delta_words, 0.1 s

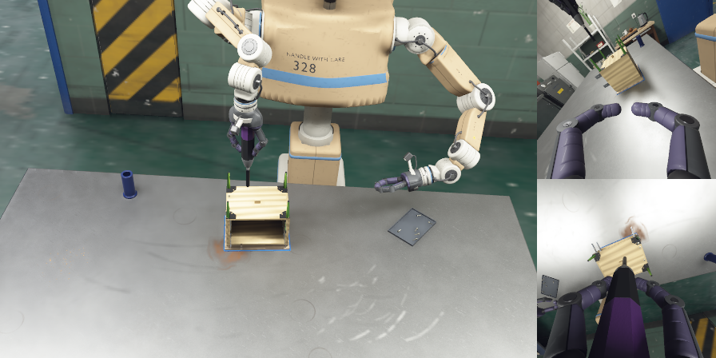R -32 1038 1291, 1 100 3, -93 0 38, 26, tips 0 -25 146, 0 17 146. L 375 1270 1397, -96 24 -12, 1 49 87, 12, tips 0 14 130, 0 -14 131. Base. Camera 1416, 2 66 75, 100 -3 0

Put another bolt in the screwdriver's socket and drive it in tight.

R left 27 down 17 near 21 ccw 7 close 15t500527488i500462477 L right 43 down 19 near 12 tipnear 18 cw 10 tipright 10t500499500i500501500 B500500500
